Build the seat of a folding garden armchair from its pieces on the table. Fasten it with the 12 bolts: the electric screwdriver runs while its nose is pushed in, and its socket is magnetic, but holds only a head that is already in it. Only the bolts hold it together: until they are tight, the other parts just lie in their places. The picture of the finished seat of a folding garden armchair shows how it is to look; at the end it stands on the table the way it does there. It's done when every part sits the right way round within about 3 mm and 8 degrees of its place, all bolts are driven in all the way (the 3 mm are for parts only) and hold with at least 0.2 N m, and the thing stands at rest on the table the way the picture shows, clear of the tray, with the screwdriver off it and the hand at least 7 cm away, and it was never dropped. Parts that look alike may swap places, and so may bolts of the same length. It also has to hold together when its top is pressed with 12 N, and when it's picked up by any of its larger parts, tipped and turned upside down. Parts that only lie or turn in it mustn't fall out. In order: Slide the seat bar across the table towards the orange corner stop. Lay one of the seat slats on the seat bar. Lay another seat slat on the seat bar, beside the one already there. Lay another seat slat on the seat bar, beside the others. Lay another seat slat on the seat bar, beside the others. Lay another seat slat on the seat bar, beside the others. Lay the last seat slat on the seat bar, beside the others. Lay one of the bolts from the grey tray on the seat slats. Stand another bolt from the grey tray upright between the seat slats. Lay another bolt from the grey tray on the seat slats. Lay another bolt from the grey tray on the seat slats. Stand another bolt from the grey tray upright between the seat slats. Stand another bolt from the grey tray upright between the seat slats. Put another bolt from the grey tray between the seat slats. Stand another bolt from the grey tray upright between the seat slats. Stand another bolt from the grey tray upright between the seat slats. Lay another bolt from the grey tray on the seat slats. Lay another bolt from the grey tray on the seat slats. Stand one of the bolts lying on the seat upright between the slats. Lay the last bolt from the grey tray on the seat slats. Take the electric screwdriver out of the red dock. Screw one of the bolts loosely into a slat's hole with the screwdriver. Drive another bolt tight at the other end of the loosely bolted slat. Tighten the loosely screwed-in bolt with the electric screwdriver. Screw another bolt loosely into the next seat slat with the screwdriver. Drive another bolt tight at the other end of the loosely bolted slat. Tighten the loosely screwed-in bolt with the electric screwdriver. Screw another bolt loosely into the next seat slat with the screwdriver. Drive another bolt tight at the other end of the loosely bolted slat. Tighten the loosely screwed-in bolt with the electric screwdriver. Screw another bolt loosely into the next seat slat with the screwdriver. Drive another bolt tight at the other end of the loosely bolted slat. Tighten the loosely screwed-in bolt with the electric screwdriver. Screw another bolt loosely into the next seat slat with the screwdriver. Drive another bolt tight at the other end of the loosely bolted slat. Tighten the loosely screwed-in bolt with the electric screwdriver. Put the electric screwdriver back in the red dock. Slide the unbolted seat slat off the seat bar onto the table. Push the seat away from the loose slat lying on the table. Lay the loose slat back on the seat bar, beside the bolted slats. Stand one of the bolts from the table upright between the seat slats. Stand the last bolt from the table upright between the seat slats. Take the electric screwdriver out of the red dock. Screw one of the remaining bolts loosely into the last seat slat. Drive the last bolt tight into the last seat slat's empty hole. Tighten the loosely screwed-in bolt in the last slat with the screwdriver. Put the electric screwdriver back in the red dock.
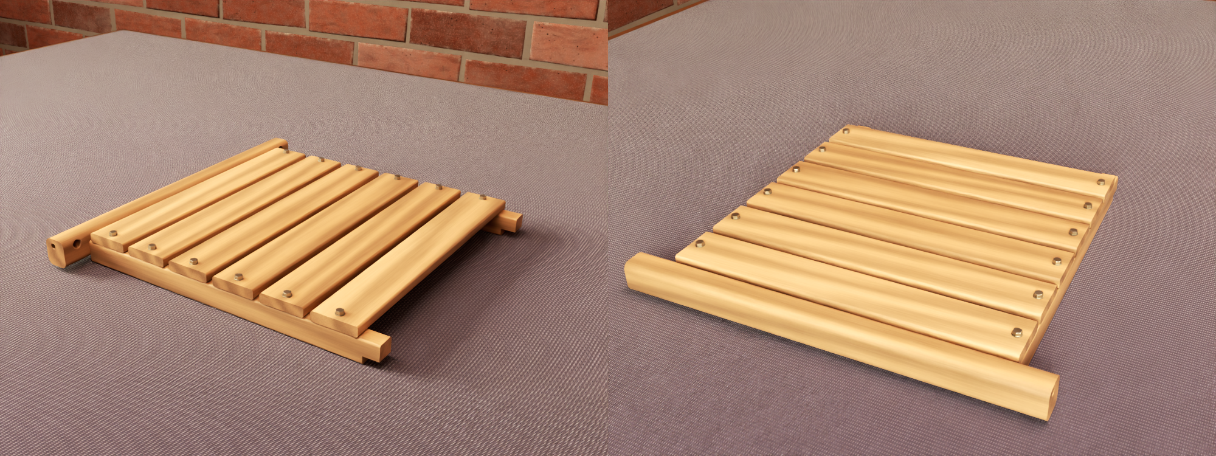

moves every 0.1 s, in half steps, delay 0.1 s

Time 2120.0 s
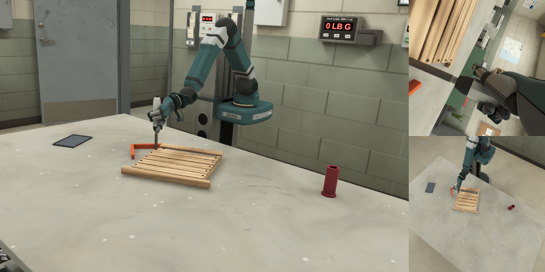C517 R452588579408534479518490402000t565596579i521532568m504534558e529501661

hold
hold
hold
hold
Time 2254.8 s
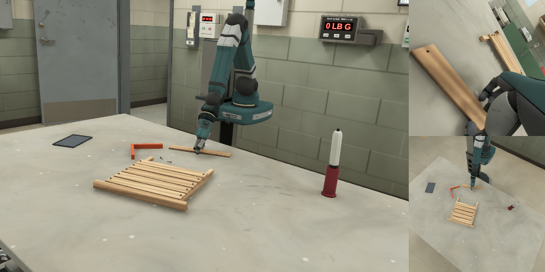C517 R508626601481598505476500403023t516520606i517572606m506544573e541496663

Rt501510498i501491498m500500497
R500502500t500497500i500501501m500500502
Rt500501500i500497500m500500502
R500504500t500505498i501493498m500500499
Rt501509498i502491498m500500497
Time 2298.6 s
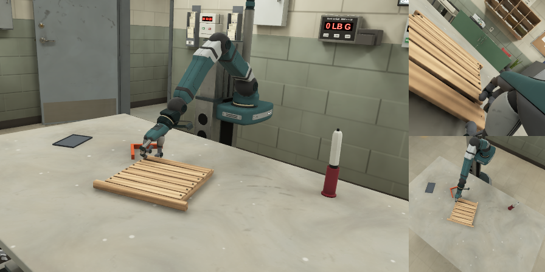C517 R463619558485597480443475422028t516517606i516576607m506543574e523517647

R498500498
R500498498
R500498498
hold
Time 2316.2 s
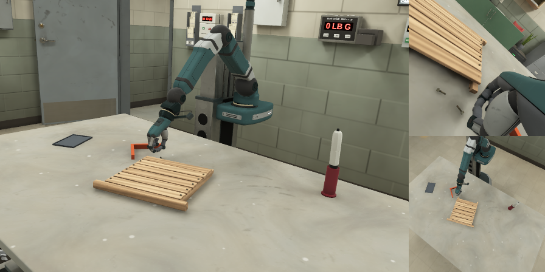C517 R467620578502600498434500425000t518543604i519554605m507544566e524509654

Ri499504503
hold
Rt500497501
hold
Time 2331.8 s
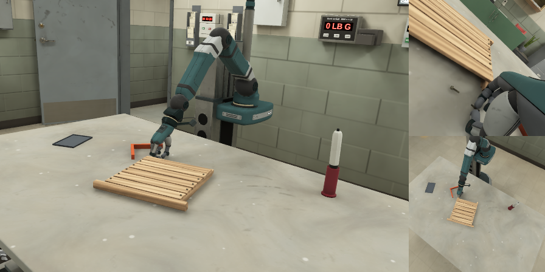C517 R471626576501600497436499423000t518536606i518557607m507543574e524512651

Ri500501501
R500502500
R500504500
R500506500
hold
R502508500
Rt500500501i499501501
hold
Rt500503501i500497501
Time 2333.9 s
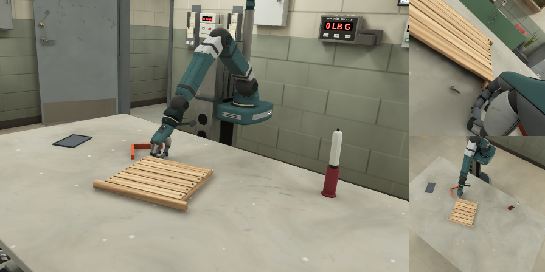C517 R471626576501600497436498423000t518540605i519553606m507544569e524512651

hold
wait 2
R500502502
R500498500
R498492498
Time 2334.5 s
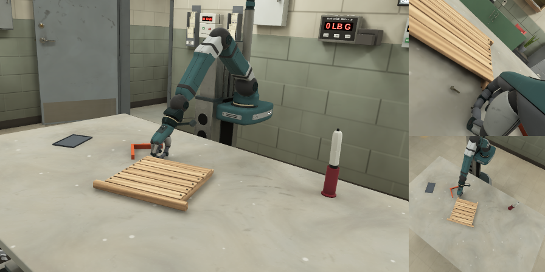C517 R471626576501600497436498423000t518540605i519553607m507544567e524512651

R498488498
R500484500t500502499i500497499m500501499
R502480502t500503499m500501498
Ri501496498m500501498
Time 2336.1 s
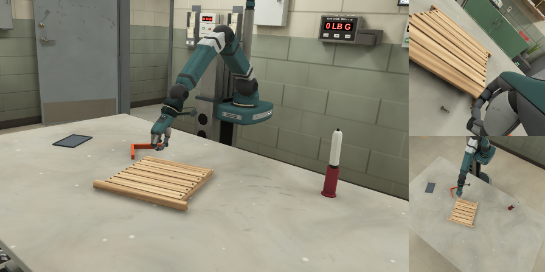C517 R471614568498600500443499418000t518540606i519553608m507545565e526509653

R514488410508470512500
R514492412508472512500m500500502
R508506434506480508500m500500502
R502522462502488506500t500500499
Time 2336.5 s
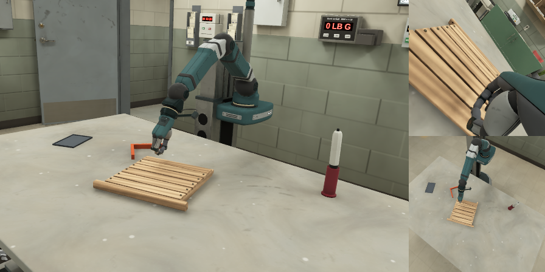C517 R473612551490599505461501408000t518540606i519553608m507544568e527518644

R500524486t500499500
R500518494
R502510498t500501500i500499500m499500501
R502508500t500501500
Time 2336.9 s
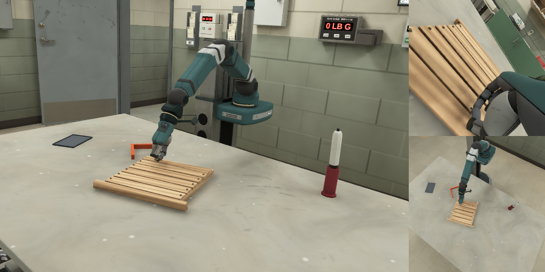C517 R472616548488599505464501407000t518540606i519553607m507543569e526523640

R502506500
R502506500
hold
R500502500
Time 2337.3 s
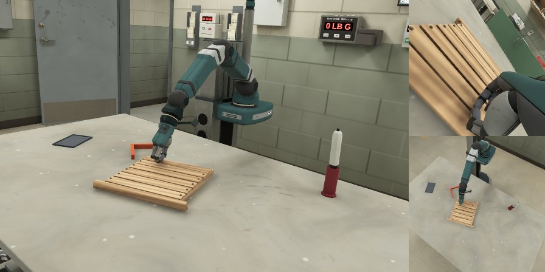C517 R473618547488599505464500407000t518540606i519553608m506543569e526523640

hold
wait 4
Ri500499500
Rt500498500i500502500
Rt500496500i500504500
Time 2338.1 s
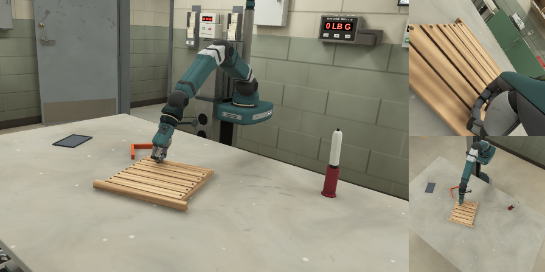C517 R473618547488599505464500407000t518540606i519553608m506543569e526524640

Rt500494500i499507500m500500501
Ri499506500m500500502
Rm500500502
Rm500500502
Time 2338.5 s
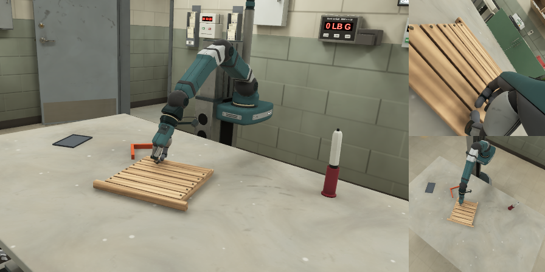C517 R473618547488599505464500407003t518534606i518560608m506543571e526524640

Rm500500502
Rm500500502
R500494500m500500502
R500478500
R502468512500504498500
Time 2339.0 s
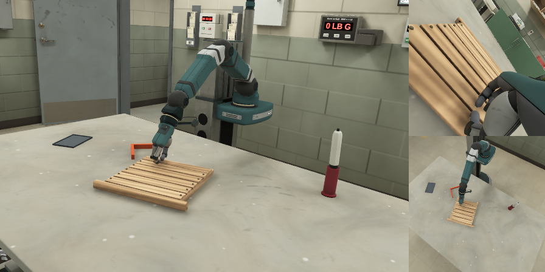C517 R473618547488599505464500407003t518534606i518561608m506543573e526523640

R506472540498510494500
R508484568496518492500
R508492580494522490500
R506502578496522490500t500501500i500499499
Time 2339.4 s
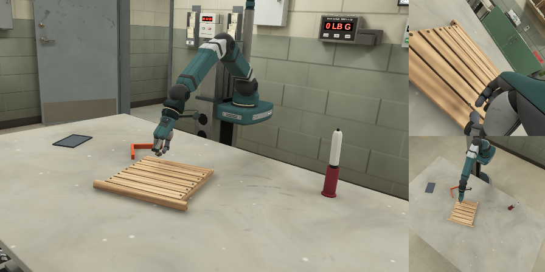C517 R474613555492600504458500409003t518534606i518561608m506543574e527516645

R506520566498518490500i500498499m500500499
R506532548498512494500m500500498
R504534526500506496500i500499500m500500497
R500526510
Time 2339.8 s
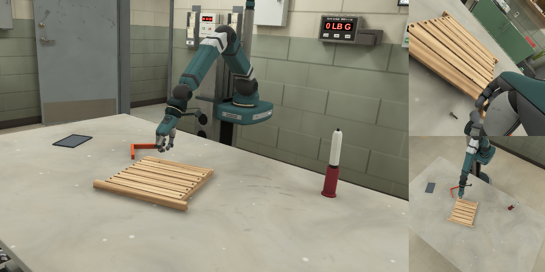C517 R476616568498600501446500416002t518534606i518560607m506543573e528509651

R498514502500500500500
hold
R500500500
hold
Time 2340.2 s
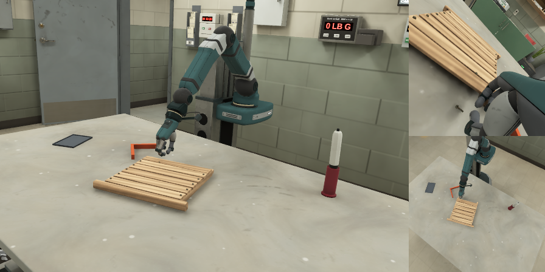C517 R476619569498600501446500416002t518535606i518559607m506543571e527510651

Rm500501499
hold
Rt500499500i500501500m500500501
Rt500497500i500503500m500500502
Rt500496500i500504500m500499503
Rm500500502
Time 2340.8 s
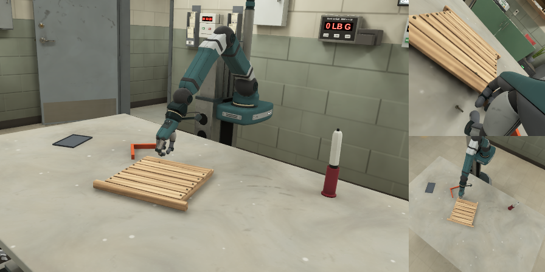C517 R476619569498600501446500416003t518534606i518560607m506544571e527510651

Rm500500502
Rt500501500i500499500
Rt501507498i501493498m500500499
Rt501515493i502486493m500500497
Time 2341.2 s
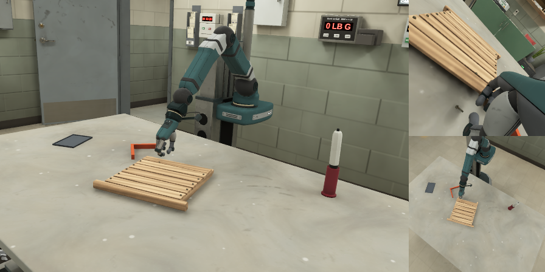C517 R476619569498600501446500416007t518531606i518563607m506543574e527510651

Rt502521489i503481489
Rt502515492i503487493m500500497
Rt499493504i498507505m500500502
hold
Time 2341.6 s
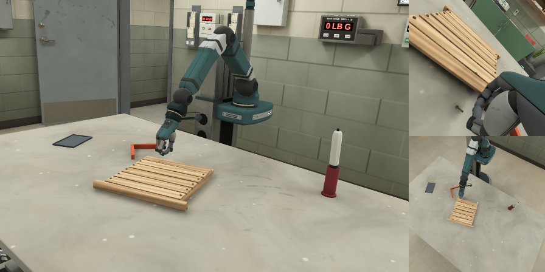C517 R476619569498600501446500416000t518542603i519553604m506543570e527510651

hold
Rm500500502
hold
Rt500501500i500499500
Rt501505498i501495498m500500499
Rt501511495i502490495m500500497
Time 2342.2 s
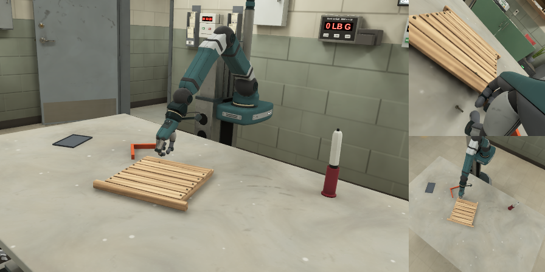C517 R476619569498600501446500416002t517534606i518560608m506543574e527510651

Rt502514492i503487492
Rt501510495i502491495m500500497
Rt499495503i499505504m500500502
hold
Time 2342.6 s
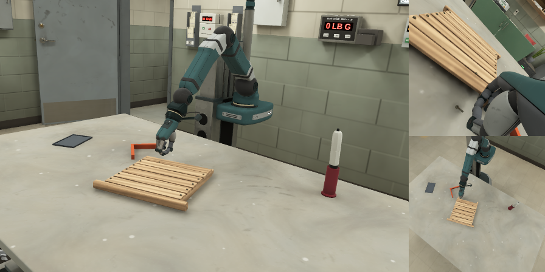C517 R476619569498600501446500416000t518542604i520553604m506543571e527510651

Rm500500503
Rt500497501
hold
hold
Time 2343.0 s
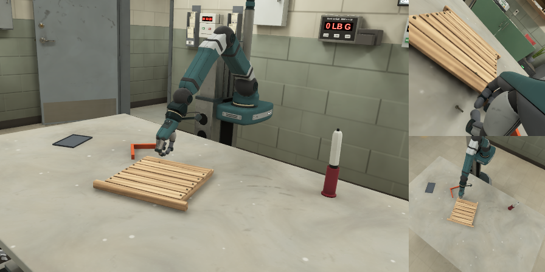C517 R476619569498600501446500416000t518536606i519558608m506543574e527510651

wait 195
R504506498
R518520492496498502500
R524530490494496504500
R520530492494496504500
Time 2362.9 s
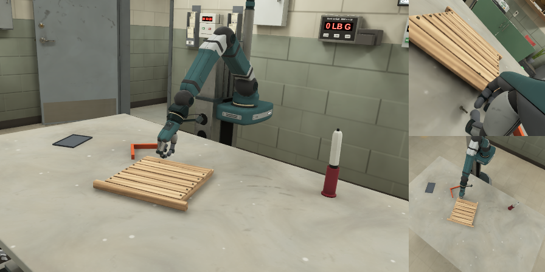C517 R478622568498600500447498416000t518536606i519558608m506543574e528511650

R510524498
R504516498
R502510498
hold
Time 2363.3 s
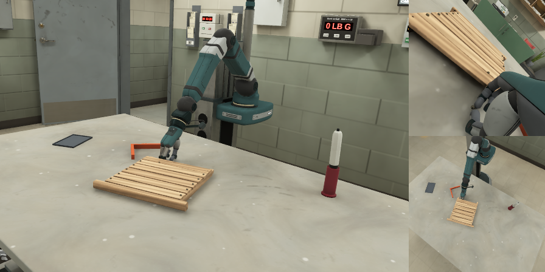C517 R480626567496600497448496415000t518536606i518557608m506543574e528513648

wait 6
R498506500
Ri500501499
hold
Ri500501500
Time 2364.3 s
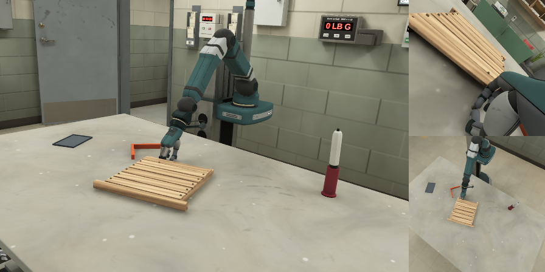C517 R480626567496600497448495415000t518536606i519557607m506543574e528513648

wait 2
Rt500504501i500496501
hold
Rt500504500i501495500
Rt500504500i501496500
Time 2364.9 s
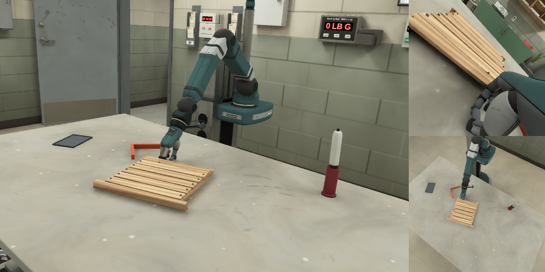C517 R480626567496600497448495415000t518539607i519554608m507543574e528513648

Rt500500499i500499499
R500508502t500502498i500498498m500500498
Rt500503498i500496498m500500497
Rm500500497
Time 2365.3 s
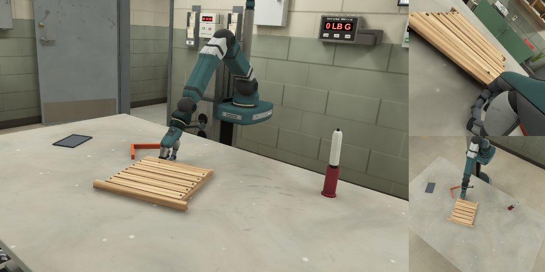C517 R480626567496600497448496415000t518540605i519552606m507543573e527513648

Rm500500497
Rm500500497
Rm500500497
hold
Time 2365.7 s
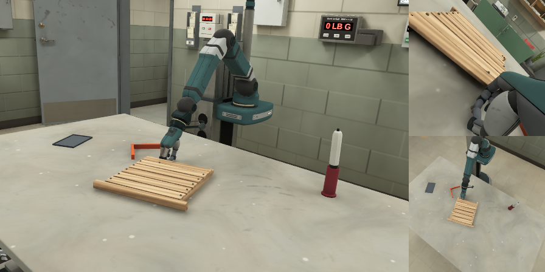C517 R480626567496600497448496415000t517541605i519551606m507543568e527513648

Rm500501498
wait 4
R500504500
R500500500
R500496500
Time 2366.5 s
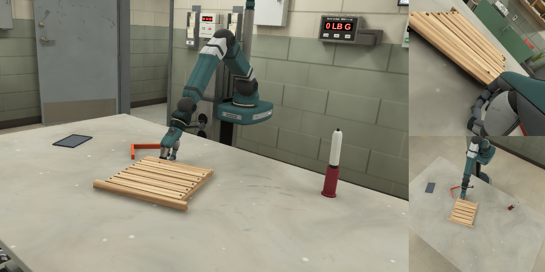C517 R480626567496600497448496415000t517541606i519551607m507544567e527513647

R500490500t501503499
R498486500
R498482500
R498480500i500498499
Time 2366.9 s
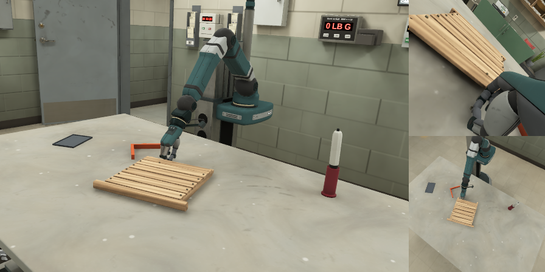C517 R480624567496600498448496415000t518541606i519551607m507544567e528512648

R500486500
hold
hold
hold
hold
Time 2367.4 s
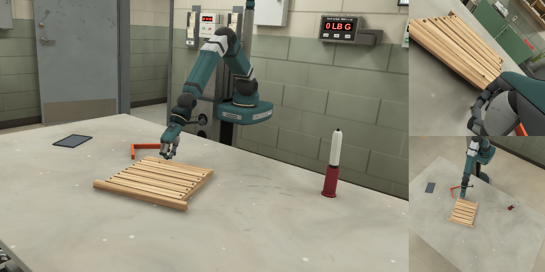C517 R479622567496600498448496415000t518541606i519550607m507544567e528511649

R500502500
R500508500
R500514500
R500516500
R500514498
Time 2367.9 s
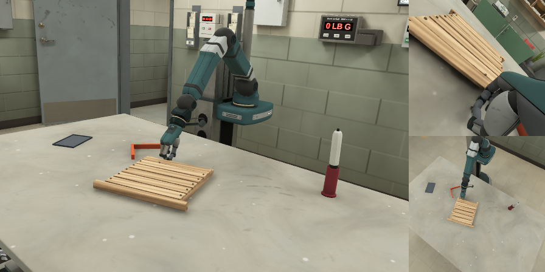C517 R479625567496600498448496415000t518541606i519550607m507544567e528512648

hold
R500502500
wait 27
Rt500503498
hold
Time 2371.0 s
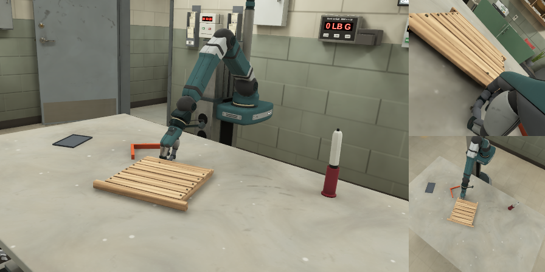C517 R479626567496600498448496415000t518541606i519550607m507544567e528513648

hold
hold
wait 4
Ri500498500
hold
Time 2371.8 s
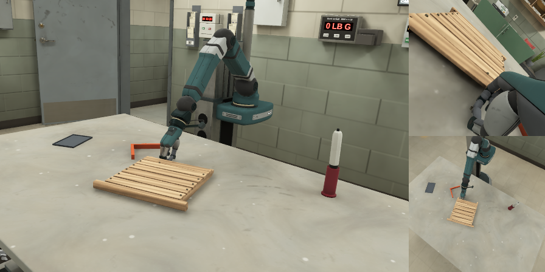C517 R479626567496600498448496415000t517541606i519550606m507544567e528513648

hold
Rt501504498
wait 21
R502500502
R504502508
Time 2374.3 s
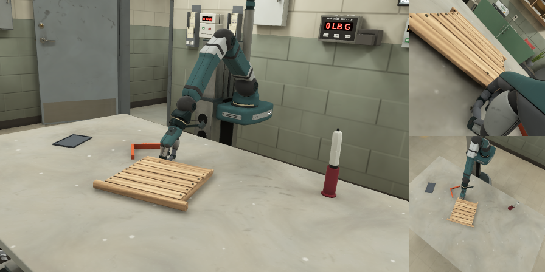C517 R479626567496600498448496415000t517541606i519550607m507544566e528513648

R508502514
R508502518
R506502514t500502499
R502502508t500501500i500499500
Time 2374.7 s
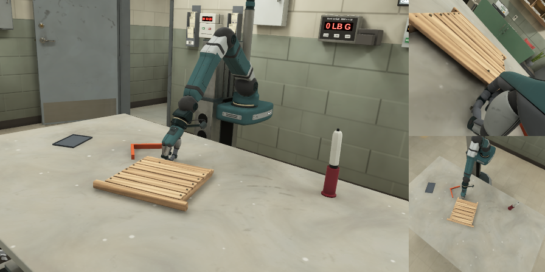C517 R481626570496600498448496415000t517542606i519550607m507544566e528511649

Rt500498500i500502500
Rt500495500i499504500
Rt500493500i499508500m500500502
Rt500495500m500499504
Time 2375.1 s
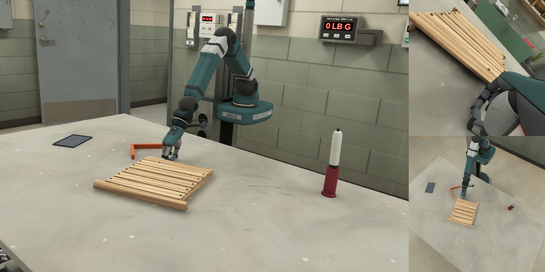C517 R481626570496600498448496415000t517539606i519553607m507544567e528511649

Rt500498500i499504501m500500505
Ri500501501m500500505
hold
hold
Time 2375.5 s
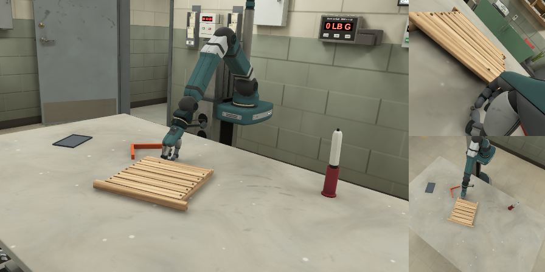C517 R481626570496600498448496415000t517535606i518558608m507544573e528511649

R500492500t500501500m500500501
R498480502
R490472504502502498500
R478476510506504496500
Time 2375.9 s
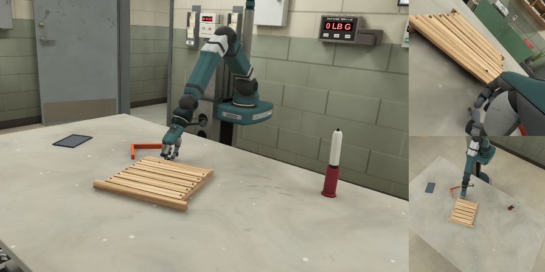C517 R481624571496600498447496415000t517536606i519558608m507544574e529510650

R476486512506504496500
R486496508504502498500
hold
hold
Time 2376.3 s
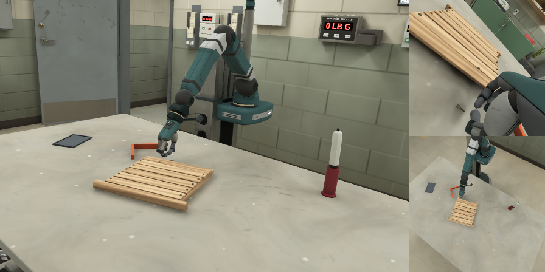C517 R477621572498600501445500416000t517536606i519558608m507544574e528509651

hold
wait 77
R496490504494504502500t500494501i499506500
R488476508484508506500
R476470498478508510500t500489501i499510500
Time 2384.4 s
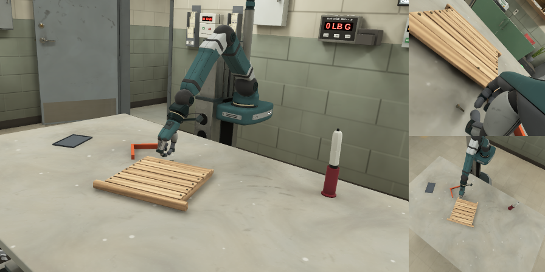C517 R477621572498600500445499417001t517535606i518559608m507544574e528509652

R464480478480506512500
R458492458484502510500t500490501i499509500
R456498450486502510500t499493501
R460500452488500510500t499493500i499507500
